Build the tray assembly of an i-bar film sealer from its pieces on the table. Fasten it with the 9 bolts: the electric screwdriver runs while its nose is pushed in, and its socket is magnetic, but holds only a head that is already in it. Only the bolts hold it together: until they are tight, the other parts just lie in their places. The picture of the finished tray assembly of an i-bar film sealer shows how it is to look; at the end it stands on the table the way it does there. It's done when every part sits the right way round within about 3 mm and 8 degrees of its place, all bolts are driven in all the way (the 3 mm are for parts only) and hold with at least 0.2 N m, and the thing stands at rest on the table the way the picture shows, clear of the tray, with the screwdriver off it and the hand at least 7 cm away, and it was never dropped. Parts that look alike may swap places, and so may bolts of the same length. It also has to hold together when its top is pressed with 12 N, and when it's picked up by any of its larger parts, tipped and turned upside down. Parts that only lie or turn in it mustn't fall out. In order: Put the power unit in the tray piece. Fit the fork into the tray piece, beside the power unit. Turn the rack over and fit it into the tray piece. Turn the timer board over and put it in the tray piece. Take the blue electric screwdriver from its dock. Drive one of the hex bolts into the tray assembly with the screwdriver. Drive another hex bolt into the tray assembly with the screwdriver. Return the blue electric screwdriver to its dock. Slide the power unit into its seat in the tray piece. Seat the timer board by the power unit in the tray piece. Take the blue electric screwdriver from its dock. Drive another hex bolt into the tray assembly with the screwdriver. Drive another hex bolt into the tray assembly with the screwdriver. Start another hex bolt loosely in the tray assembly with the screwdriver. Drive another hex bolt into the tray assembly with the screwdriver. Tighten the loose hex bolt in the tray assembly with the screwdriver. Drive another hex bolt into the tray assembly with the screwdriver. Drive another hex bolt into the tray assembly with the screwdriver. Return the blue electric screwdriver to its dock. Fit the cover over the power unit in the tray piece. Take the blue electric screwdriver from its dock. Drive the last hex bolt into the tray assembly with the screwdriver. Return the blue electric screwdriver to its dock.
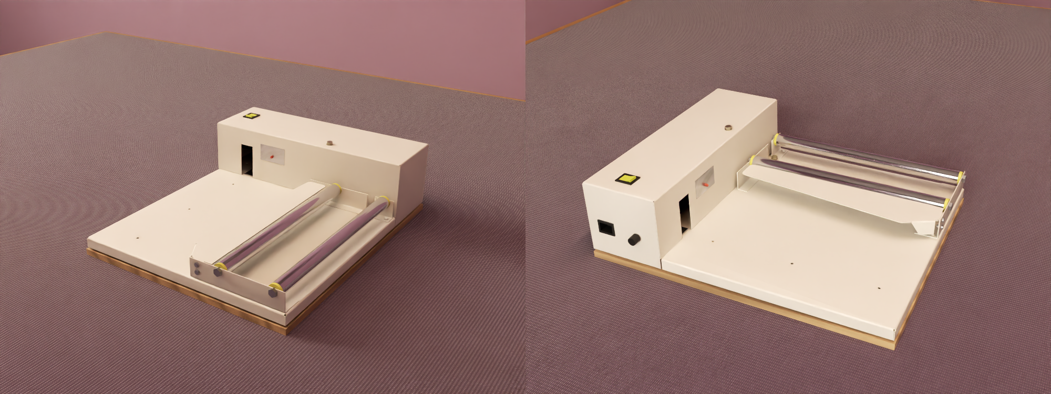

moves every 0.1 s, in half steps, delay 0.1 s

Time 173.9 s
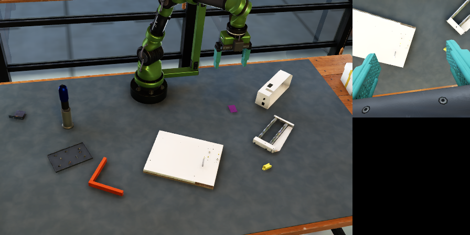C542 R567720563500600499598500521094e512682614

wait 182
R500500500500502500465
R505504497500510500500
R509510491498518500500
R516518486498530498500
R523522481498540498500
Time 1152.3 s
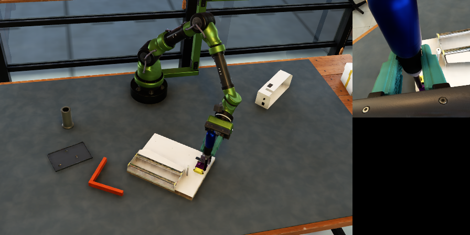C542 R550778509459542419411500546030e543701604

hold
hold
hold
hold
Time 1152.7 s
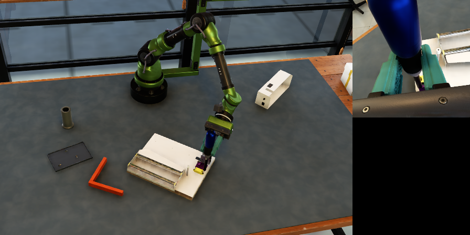C542 R550778509459542419411500546030e543701604

hold
hold
hold
hold
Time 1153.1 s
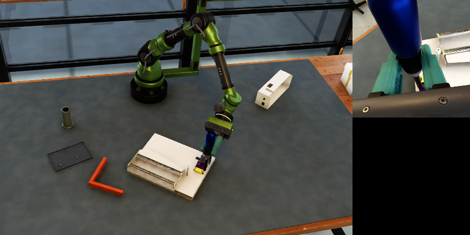C542 R550778509459542419411500546030e543701604

hold
hold
hold
hold
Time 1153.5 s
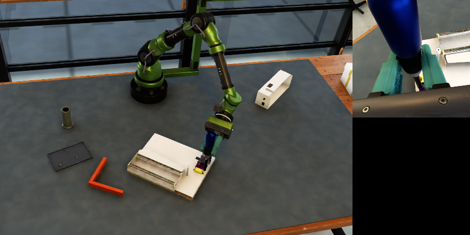C542 R550778509459542419411500546030e543701604

hold
hold
hold
hold
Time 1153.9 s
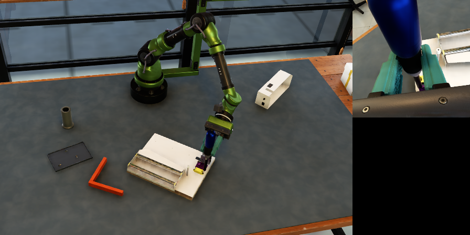C542 R550778509459542419411500546030e543701604

hold
hold
hold
hold
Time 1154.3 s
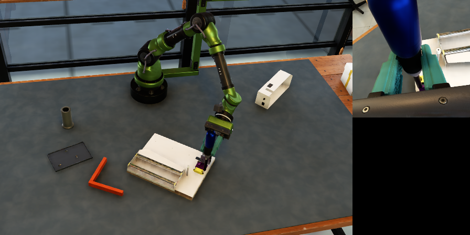C542 R550778509459542419411500546030e543701604

hold
hold
hold
hold
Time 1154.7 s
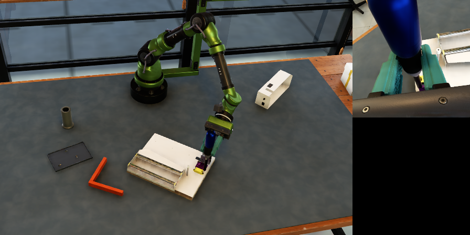C542 R550778509459542419411500546030e543701604

hold
hold
hold
hold
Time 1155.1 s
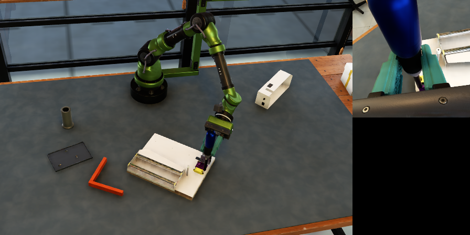C542 R550778509459542419411500546030e543701604

hold
hold
hold
hold
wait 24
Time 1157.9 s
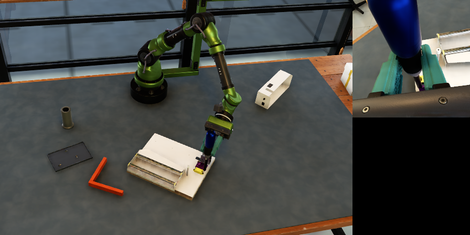C542 R550778509459542419411500546030e543701604

hold
hold
hold
hold
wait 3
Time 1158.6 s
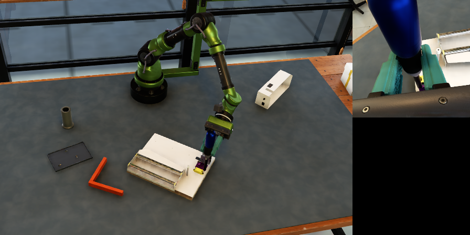C542 R550778509459542419411500546030e543701604

hold
hold
hold
hold
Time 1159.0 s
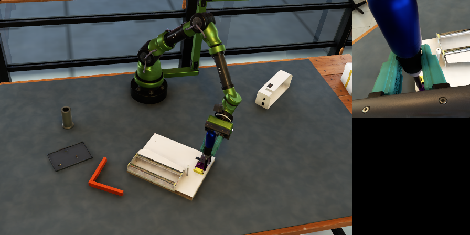C542 R550778509459542419411500546030e543701604

hold
hold
hold
hold
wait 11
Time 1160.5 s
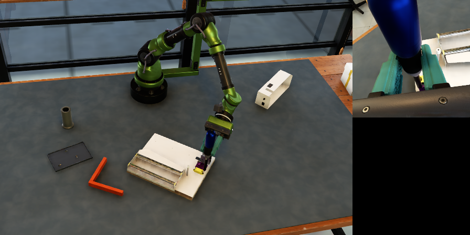C542 R550778509459542419411500546030e543701604

hold
hold
hold
hold
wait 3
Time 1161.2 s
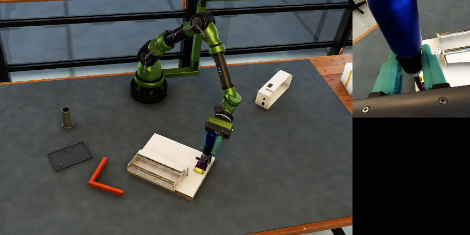C542 R550778509459542419411500546030e543701604

hold
hold
hold
hold
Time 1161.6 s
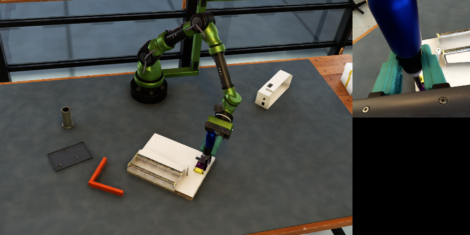C542 R550778509459542419411500546030e543701604

hold
hold
hold
hold
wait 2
